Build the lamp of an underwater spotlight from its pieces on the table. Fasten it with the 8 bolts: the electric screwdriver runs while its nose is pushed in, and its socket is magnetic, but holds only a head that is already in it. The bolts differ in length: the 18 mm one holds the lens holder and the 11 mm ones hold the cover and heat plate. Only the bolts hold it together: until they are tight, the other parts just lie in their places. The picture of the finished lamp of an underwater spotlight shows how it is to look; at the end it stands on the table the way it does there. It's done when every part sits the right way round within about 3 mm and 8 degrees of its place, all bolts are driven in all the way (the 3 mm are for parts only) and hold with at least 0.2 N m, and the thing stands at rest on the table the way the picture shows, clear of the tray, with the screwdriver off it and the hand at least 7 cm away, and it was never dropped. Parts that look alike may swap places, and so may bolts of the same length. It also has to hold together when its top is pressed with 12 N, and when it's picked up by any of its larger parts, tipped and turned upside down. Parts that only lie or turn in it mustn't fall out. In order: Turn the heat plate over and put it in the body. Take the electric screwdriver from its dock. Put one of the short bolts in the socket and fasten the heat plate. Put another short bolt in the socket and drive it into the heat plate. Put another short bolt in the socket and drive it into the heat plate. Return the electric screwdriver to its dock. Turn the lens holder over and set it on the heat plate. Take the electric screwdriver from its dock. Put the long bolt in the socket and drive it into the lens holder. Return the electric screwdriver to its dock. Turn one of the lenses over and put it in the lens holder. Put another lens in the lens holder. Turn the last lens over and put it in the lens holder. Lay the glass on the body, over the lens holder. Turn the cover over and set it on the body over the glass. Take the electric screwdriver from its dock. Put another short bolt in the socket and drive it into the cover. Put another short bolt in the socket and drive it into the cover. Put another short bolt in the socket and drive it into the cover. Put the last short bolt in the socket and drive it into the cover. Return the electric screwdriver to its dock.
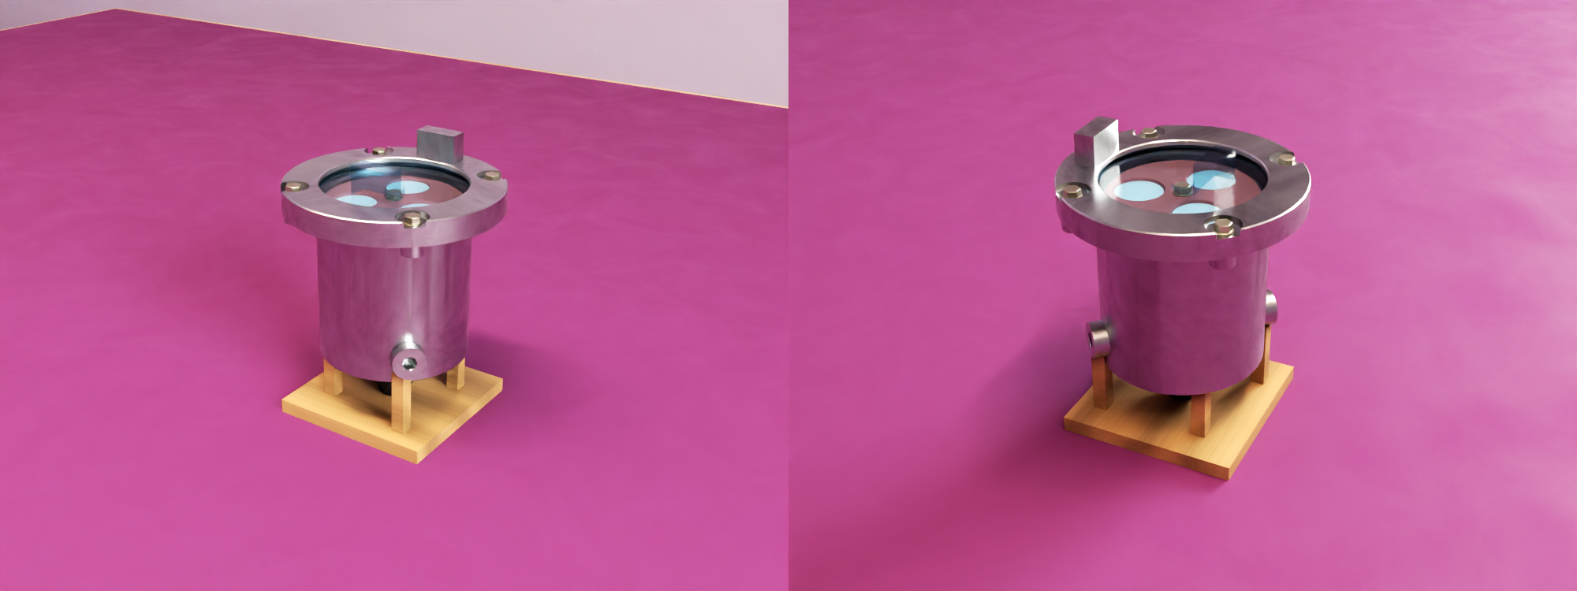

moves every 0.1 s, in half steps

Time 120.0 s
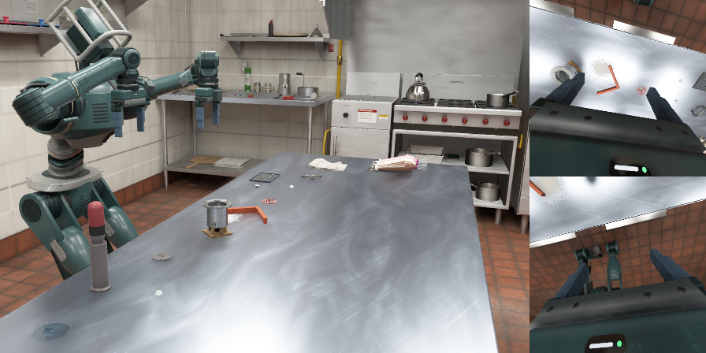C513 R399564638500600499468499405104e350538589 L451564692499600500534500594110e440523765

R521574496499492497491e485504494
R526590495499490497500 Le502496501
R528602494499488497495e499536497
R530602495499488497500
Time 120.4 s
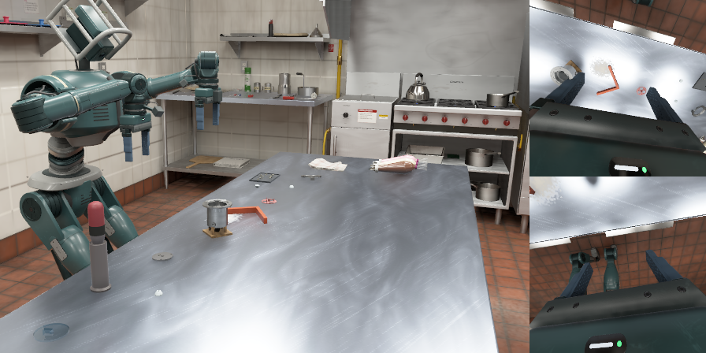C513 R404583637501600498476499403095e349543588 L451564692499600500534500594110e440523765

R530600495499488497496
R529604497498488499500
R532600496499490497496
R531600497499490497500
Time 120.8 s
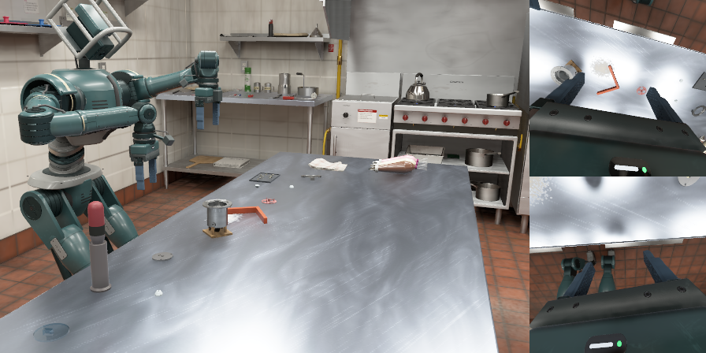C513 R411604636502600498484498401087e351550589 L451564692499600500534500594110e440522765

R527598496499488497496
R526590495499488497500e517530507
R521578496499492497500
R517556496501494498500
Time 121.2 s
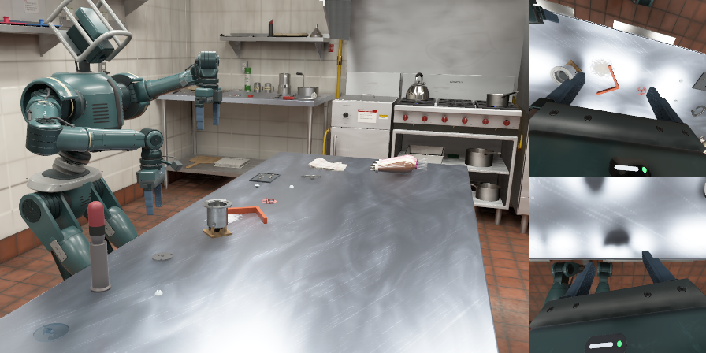C513 R415622635503600497491497400083e354557591 L451564692499600500533500594110e440524765

R510538497500496500500
R505522498
R502508501
hold
hold
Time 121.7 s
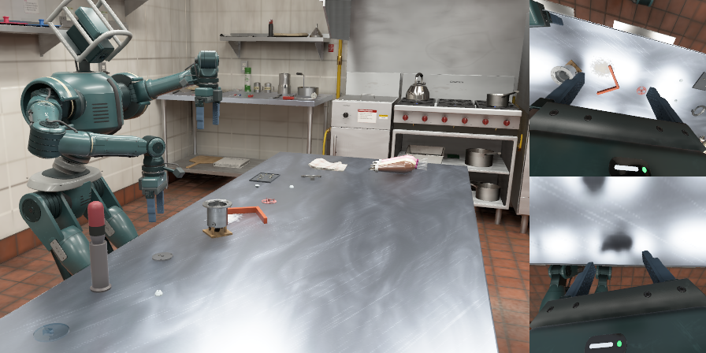C513 R416626635503600497492497400083e355559592 L451564692499600500534500594110e440524765

hold
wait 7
B503496500
B507490500
B511484500
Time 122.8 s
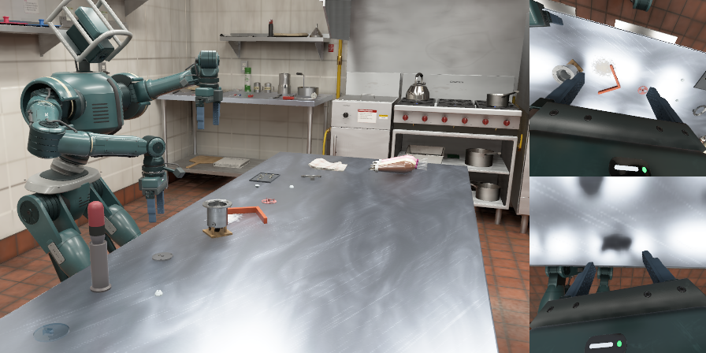C513 R417626632503600497492497400083e356559590 L452564690499600500533501594110e440524763

B515478500
B519473500
B522469500
B523466500
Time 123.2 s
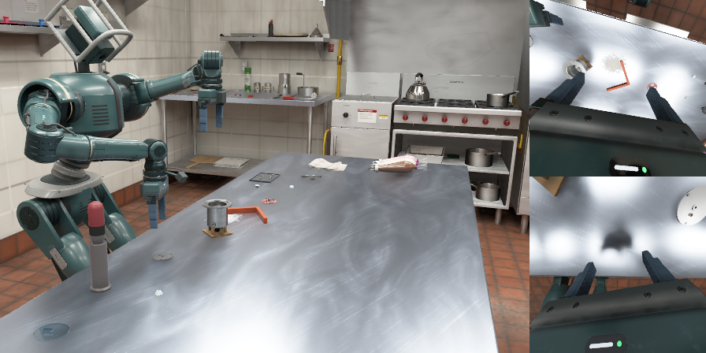C513 R421626618503600497492497400083e359559577 L455564676499600500534501594110e444524751

B525464500
B525463500
B525464500
B524465500
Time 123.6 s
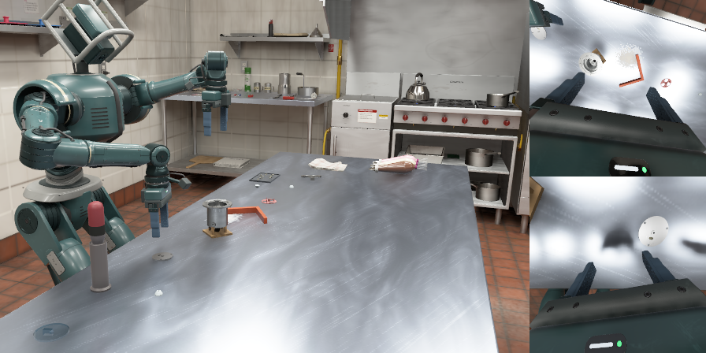C513 R426626600503600497492497400083e364559559 L460564658499600500534500594110e448524733

B523468500
B520471500
B517476500
B514481500
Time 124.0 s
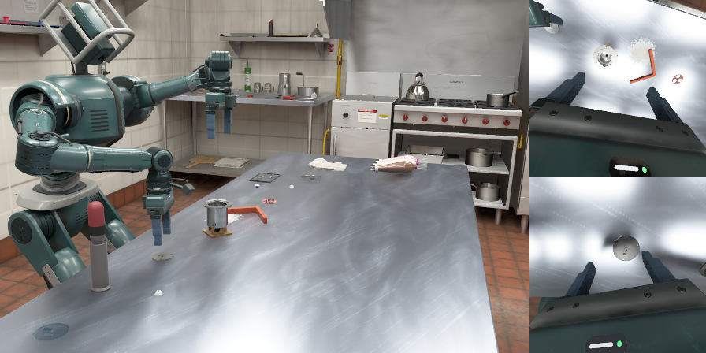C513 R430626587503600497492497400083e368559545 L464564644499600500534500594110e453524718

B510486500
B505493500
hold
hold
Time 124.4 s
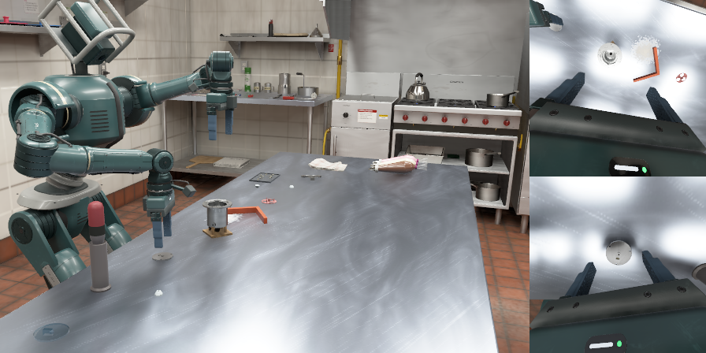C513 R431626584503600497492497400083e370559540 L465564641499600500534500594110e454524713

hold
hold
hold
hold
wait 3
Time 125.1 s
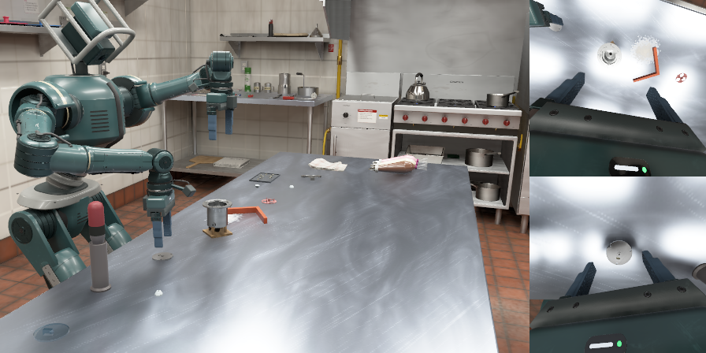C513 R431626584503600497492497400083e370559540 L465564641499600500534500594110e454524714

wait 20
L499500502497494501500
L495502507490482504500
L491504516478464511495
L488506525469446518500
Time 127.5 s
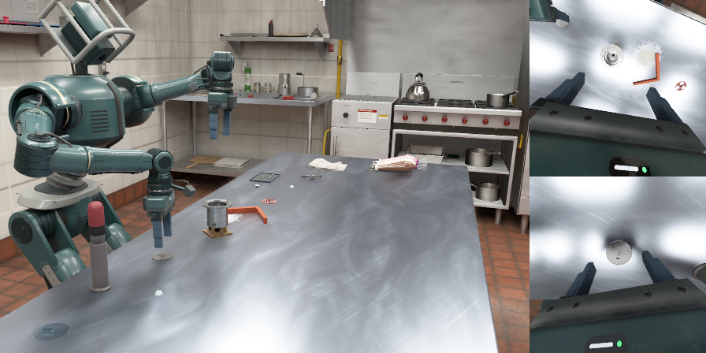C513 R431626584503600497492497400083e370559540 L464564642497600495525506597110e455525719

L486504531464434526491
L486502535462430535500
L485500537465430540496
L485502537466432547500
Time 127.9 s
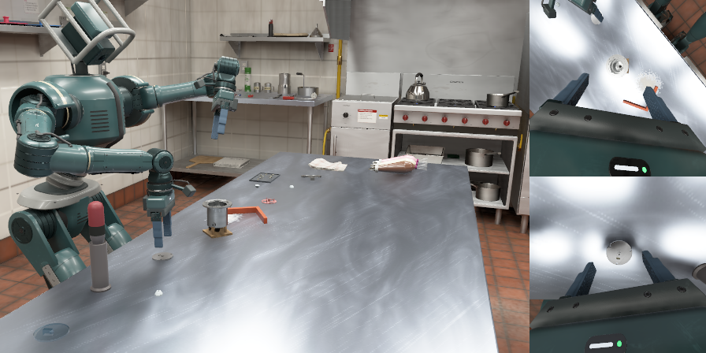C513 R431626584503600497492497400083e370559540 L462565648487593466475530592097e453534741

L483502536467434551496e465540603
L485500537469438556500
L484498539470442564496
L485498537473446569500
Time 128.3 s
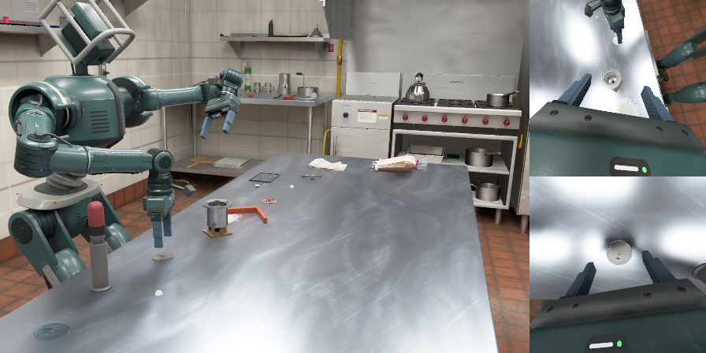C513 R431626584503600497492497400083e370560540 L458565657476571434421525556089e445543762

L483498536474452571496
L484496539477458575500
L486496542478464577496
L487496542476470581500
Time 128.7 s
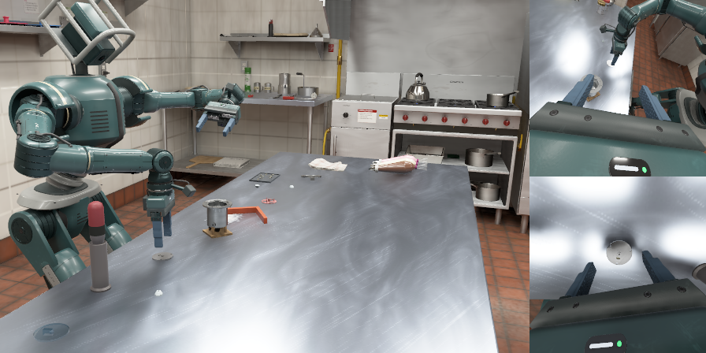C513 R431626584503600497492497400083e370560540 L455564665469543415405484526081e433550776

L487496542477474584495
L487492542479482584500
L487492533482488577500
L487494512484494561500e483500510
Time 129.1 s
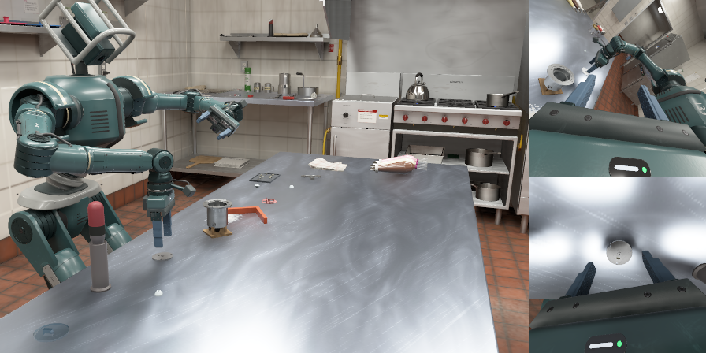C513 R431626584503600497492497400083e370560540 L453562674467510406426435519076e423552784

L484496487490498541500
L482498465494500519500
L483502457498500506503
L486500460
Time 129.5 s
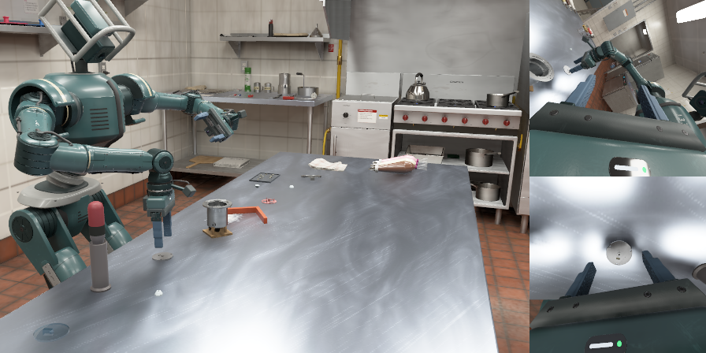C513 R431626584503600497492497400083e370559540 L450562668467499406440423522078e425554782

L489500474501500498496
L496500488
L499500497
hold
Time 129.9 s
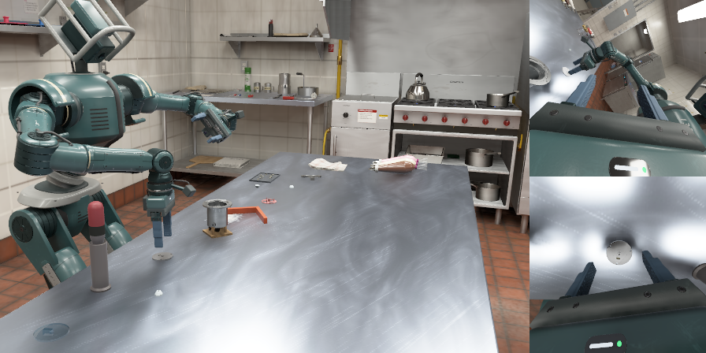C513 R431626584503600497492497400083e370559540 L449562665467499405439423521074e427555781

hold
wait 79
R500504500500500500493
R499518497
R495532496
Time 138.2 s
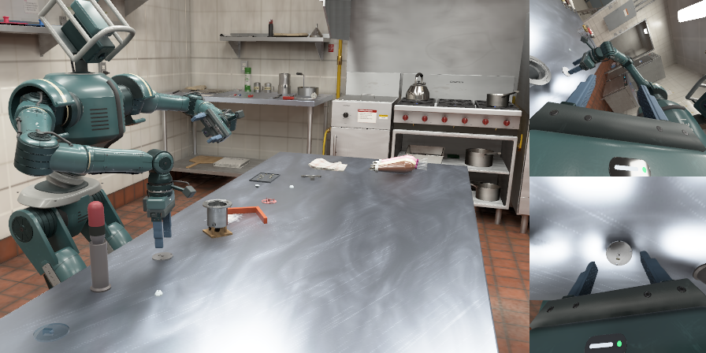C513 R431627584503600497492497400076e370559541 L449562665467499406439423521074e427555781

R494542498500500500493
R494544498
R496538499
R499524497
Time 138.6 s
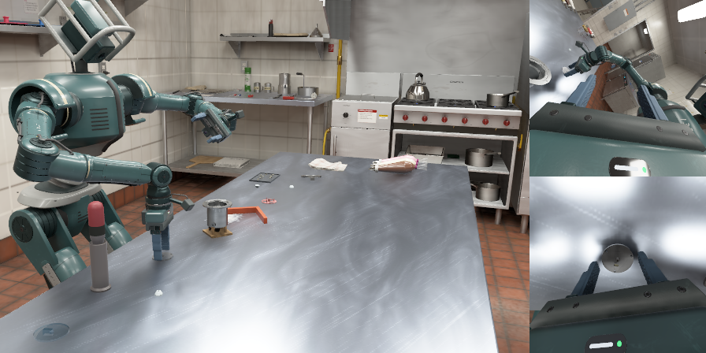C513 R430636583503600497492497400069e369562541 L449562665467499406439423521074e427555781

R500512500
hold
R501500498500500500493
hold
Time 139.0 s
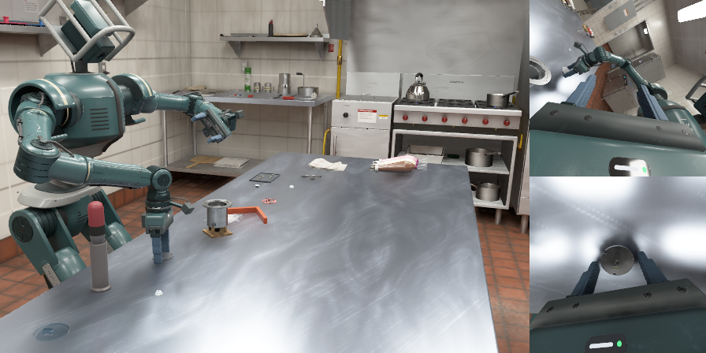C513 R430638583503600497493497400064e369563541 L449562665467499406439423521074e427555781

R501500498500500500493
R500500500500500500493
R500500500500500500493
hold
hold
R500500500500500500493
R500500500500500500504
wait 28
R500498500 L499500497
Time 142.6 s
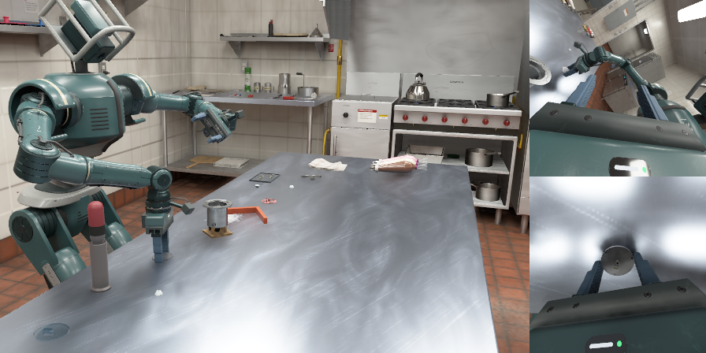C513 R430638583503600497493498400055e369563541 L449562665467499406439423521074e427555781

R502482501 L492502482
R503460503 L486502464
R503436510505504498500 L480500447
R502420522515512495500 L478498437
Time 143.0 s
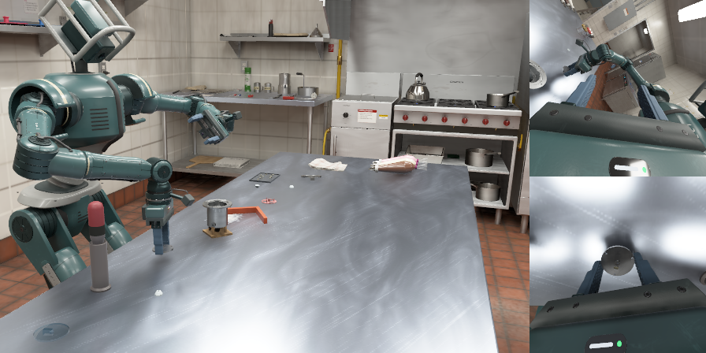C513 R430630584504600498491499400055e369560540 L446562658467499406440423521074e430557777

R506414545536524491500 L477498435
R510416566554536489500 L479500440
R512418578564542491500 L484500453
R513416581569542495500 L487500469
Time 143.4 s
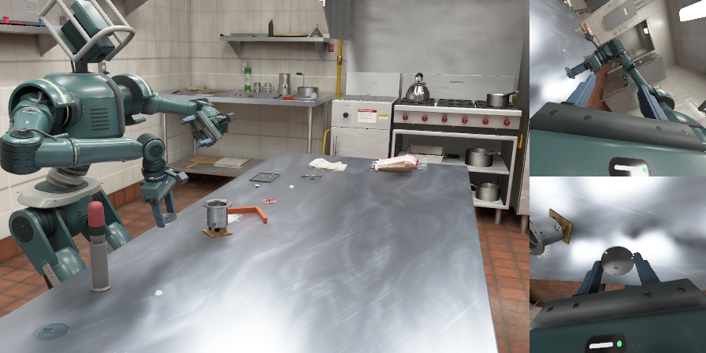C513 R432612596514595529470532410055e362557538 L442562646467500406440423522074e437560770

R512416578572540499500 L493500484
R512414578572538503500
R510414577572534507500e475504497
R510410577575530511500
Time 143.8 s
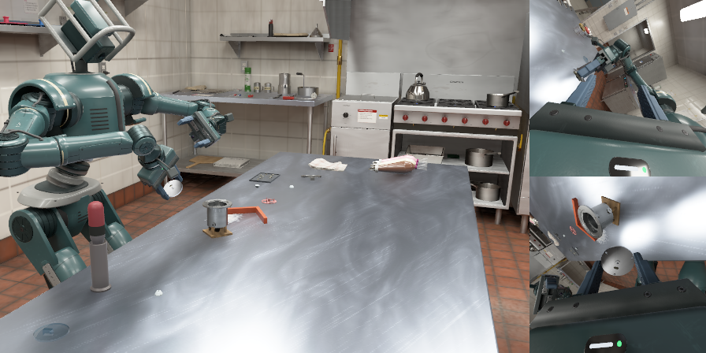C513 R434594613526570567449568448055e356558536 L441562644467500406439423521074e438560768

R510408573576526515500
R510410571577520518500
R511408569576516520500
R509410564574510521500
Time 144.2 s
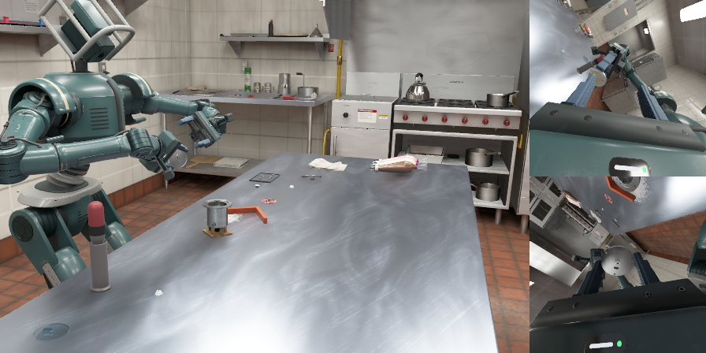C513 R436575627532530590435576498055e355564538 L441562644467500406439423521074e438560768

R509426559562506516500
R511446554547502512500
R513472544526500506500
R511492532
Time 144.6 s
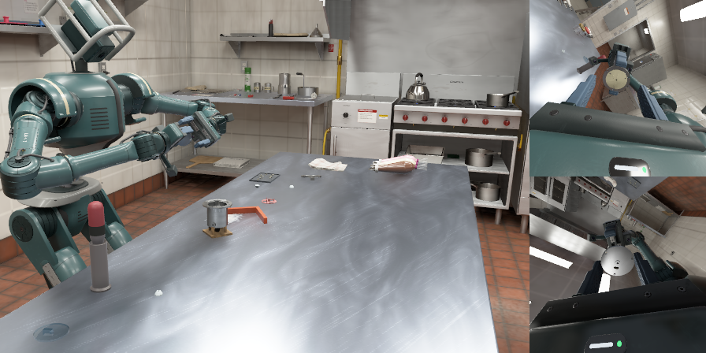C513 R438563639533501595428565524055e360573542 L441562644467500406439423521074e438560768

R506500517
hold
hold
hold
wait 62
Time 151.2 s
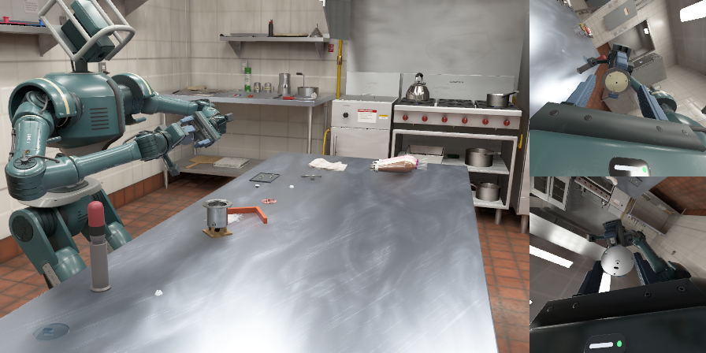C513 R439563641533501595428565524055e362573543 L441562644467500406439423521074e438560768

L499500497500500500494
L494502489
L491506479
L491504479
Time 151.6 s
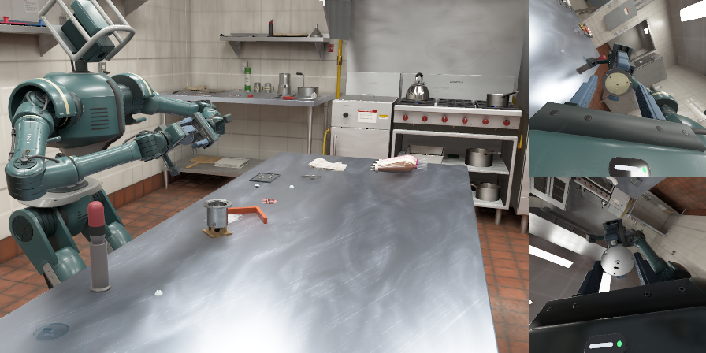C513 R439563641533501595428565524055e362573543 L440563641467500406440423521068e439561766

L493502484
L497500492
L499500497500500500503
hold
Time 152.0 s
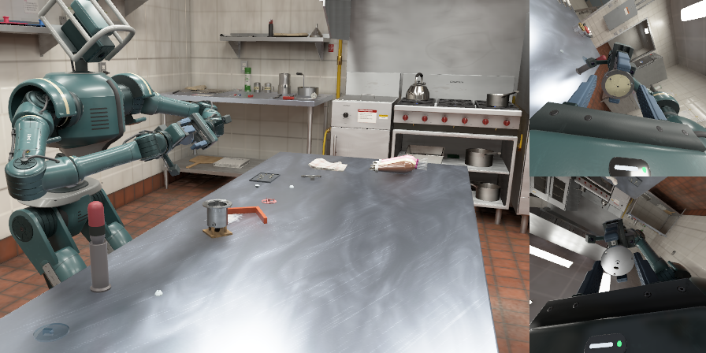C513 R439563641533501595428565524055e362573543 L439563639467500406440423521071e440561765

L500500500500500500493
hold
L500500500500500500493
L500500500500500500493
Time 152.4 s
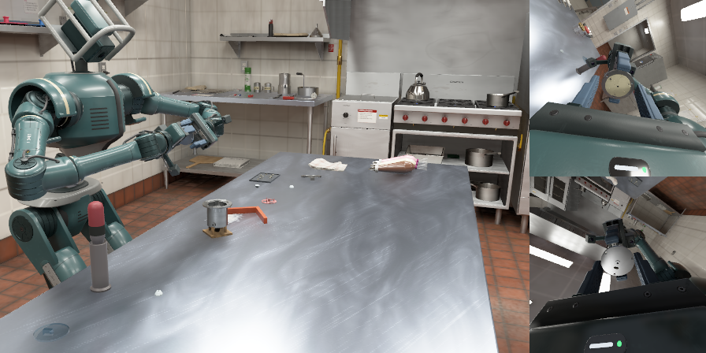C513 R439563641533501595428565524055e362573543 L439563639467500406439423521060e440561765

hold
L500500500500500500493
hold
hold
hold
L500500500500500500493
L500500500500500500504
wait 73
R500500500500500500516
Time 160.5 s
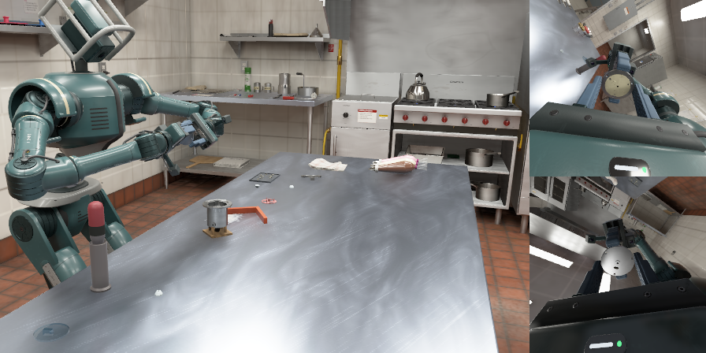C513 R439563641533501595428565524055e362573543 L439563639467500406440423521055e440561765

hold
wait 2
L500500500
hold
hold
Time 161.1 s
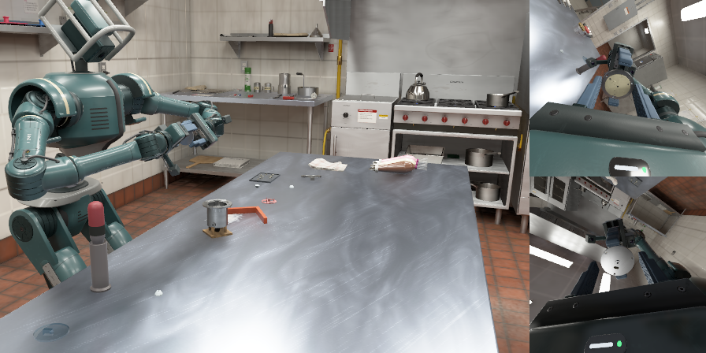C513 R439563641533501595428565524071e362573543 L439563639467500406439423521055e440561765

R495500485e488492493
R489500468 L501500503
R480502442495500502500 L505500515
R472506424488500504500 L510500528501500503500
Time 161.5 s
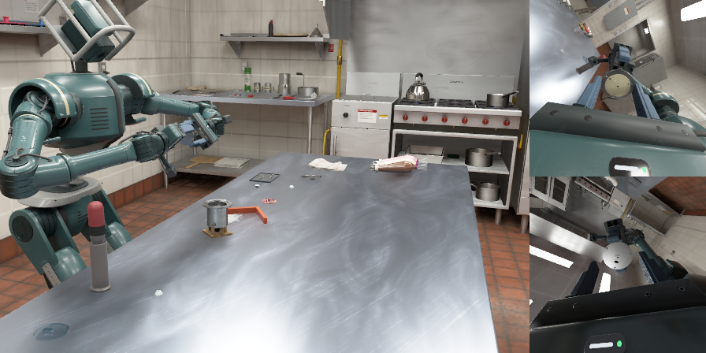C513 R437563634533502594428565524071e357571540 L440563640467500406439423521055e440561766

R467510411473500509500 L516512526519500512500
R464514406461500512504 L520526510538498524500
R464518402454500514500 L525538493558492534500
R462520401451498515500 L526548483568488540500e536396463
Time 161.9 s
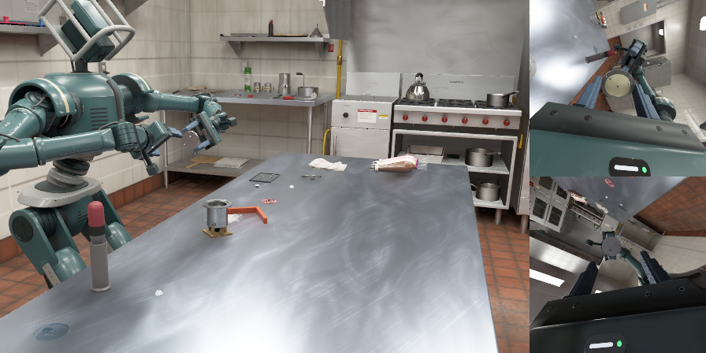C513 R430566615532528591423563508075e343558535 L443568643467517407452412500055e441552767

R461520398451498515500e457450494 L527552481574480540500
R464520395451498515500 L526552483575474539500e530374430
R463524393450498517500 L528552483574466536500
R463516393449498514500 L529542486573460533500
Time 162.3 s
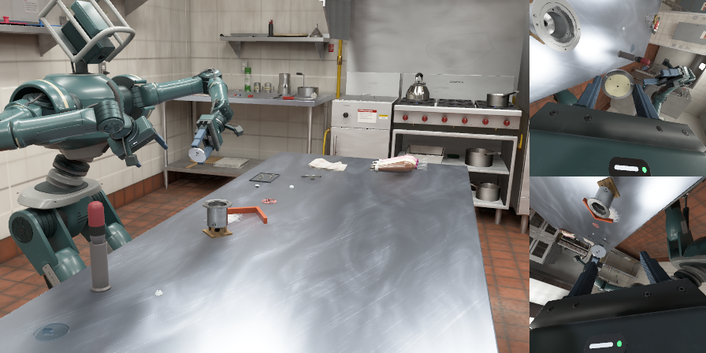C513 R422570593526560575417553486075e335551534 L449579639472555421483416448055e448527753

R462516395449498514503 L530546488570454530500
R464514395450498517500 L532546489568450525500
R465512393450498517497e498484499 L530546488565446520500e480412367
R466510392450498517500 L528542490565442515500e481444374
